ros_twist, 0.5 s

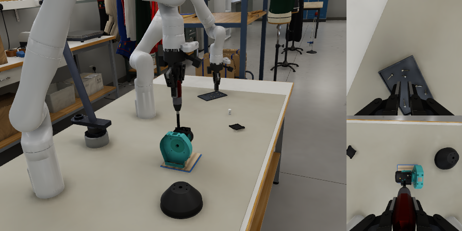R 389 13 276, 0 0 -100, 2 -100 0, 30. L 310 724 56, 0 0 -100, 47 -88 0, 14. Camera 821 -890 605, -41 82 -39, 90 42 -6

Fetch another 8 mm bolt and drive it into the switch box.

right_twist: {linear: {x: 0.002, y: 0.001, z: -0.003}, angular: {x: 0.00, y: 0.00, z: 0.00}}
right_gripper: {position: 0.000}
left_twist: {linear: {x: 0.000, y: 0.000, z: 0.000}, angular: {x: 0.00, y: 0.00, z: 0.00}}
left_gripper: {position: 0.014}
